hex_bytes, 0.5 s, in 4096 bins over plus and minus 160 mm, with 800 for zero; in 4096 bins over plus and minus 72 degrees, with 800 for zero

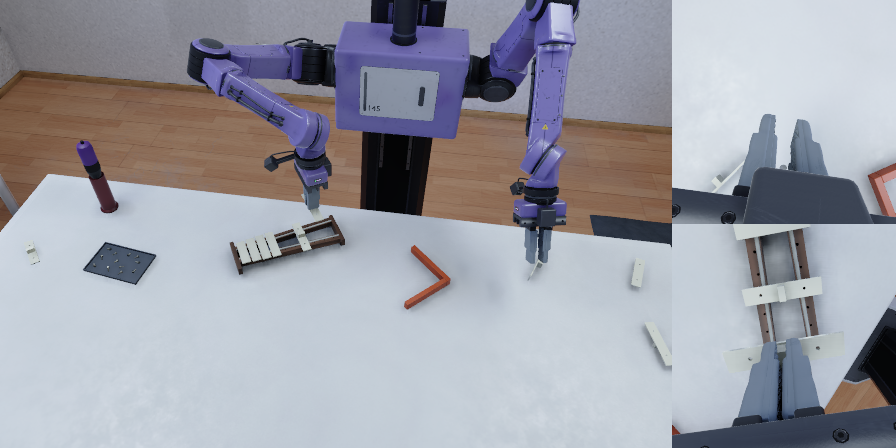R -66 899 947, -1 100 0, -37 0 93, 7. L 421 894 768, 3 87 -50, -100 0 -6, 16. Base. Camera 1040, -1 72 70, 100 1 0

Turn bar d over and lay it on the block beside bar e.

8148198018067FE80EF4481082F80C800800800D41800800800
